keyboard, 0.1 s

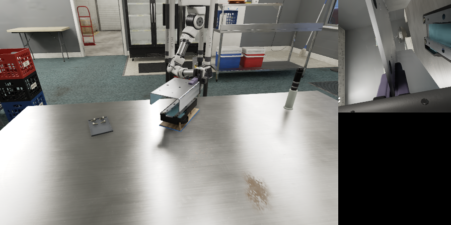R 105 350 943, -48 -1 -88, -4 100 1, 4. Base. Camera 520, 0 47 88, 100 1 0

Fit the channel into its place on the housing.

> x4 B 0 8 0.0
